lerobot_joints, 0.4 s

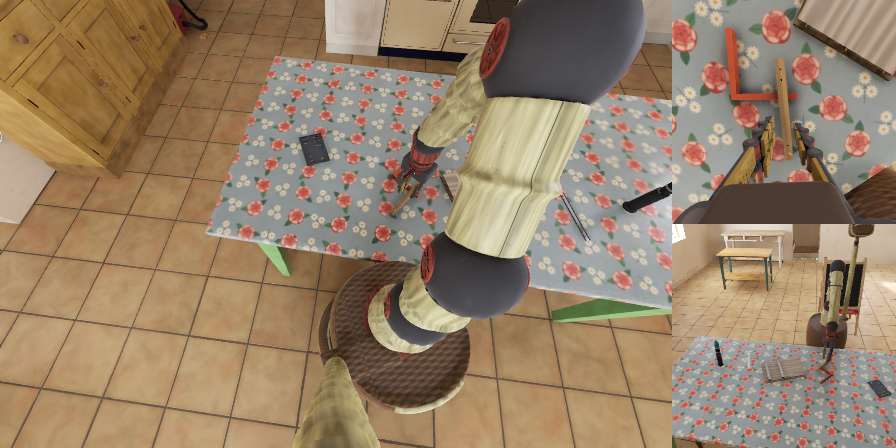R joints 28 7 27 120 -8 23 43, 402 -218 845, 5 -9 -100, -90 -43 -1, 30. Torso joints 155. Base. Camera 32 170 1623, 38 -13 -91, -31 -95 0
{"j1.pos": 28.4, "j2.pos": 6.6, "j3.pos": 26.6, "j4.pos": 119.8, "j5.pos": -7.7, "j6.pos": 22.7, "j7.pos": 43.1, "grip.pos": 23, "t1.pos": 154.5, "forward.pos": 0.0, "left.pos": 0.0, "turn_left.pos": 0.0}

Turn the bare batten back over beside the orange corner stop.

{"j1.pos": 28.3, "j2.pos": 6.6, "j3.pos": 26.9, "j4.pos": 120.0, "j5.pos": -7.7, "j6.pos": 22.3, "j7.pos": 43.0, "grip.pos": 21, "t1.pos": 154.5, "forward.pos": 0.0, "left.pos": 0.0, "turn_left.pos": 0.0}
